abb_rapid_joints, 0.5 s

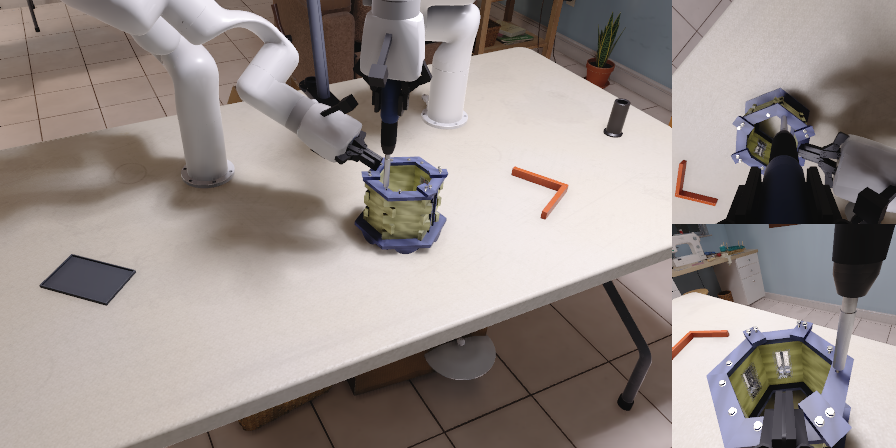R joints 92 -33 -63 166 -171 40 151, 378 -67 916, 73 58 -36, 59 -80 -11, 0. L joints 28 21 22 75 -8 85 7, 462 -76 1087, 0 1 -100, -68 -73 0, 34. Camera 1307 -566 1572, -72 33 -62, 42 91 0
T_ROB_R: MoveAbsJ [92.5,-33.2,-63.5,166.4,-171.2,39.7,150.7], vmax, fine, tool0;
T_ROB_R: g_MoveTo 0.0;
T_ROB_L: MoveAbsJ [28.3,20.7,22.4,75.3,-7.8,85.5,7.0], vmax, fine, tool0;
T_ROB_L: g_MoveTo 33.9;

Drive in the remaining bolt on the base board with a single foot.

T_ROB_R: MoveAbsJ [93.1,-32.4,-64.3,166.4,-171.2,39.3,151.2], vmax, fine, tool0;
T_ROB_R: g_MoveTo 0.2;
T_ROB_L: MoveAbsJ [28.3,20.9,22.4,75.0,-7.8,85.7,7.0], vmax, fine, tool0;
T_ROB_L: g_MoveTo 0.3;
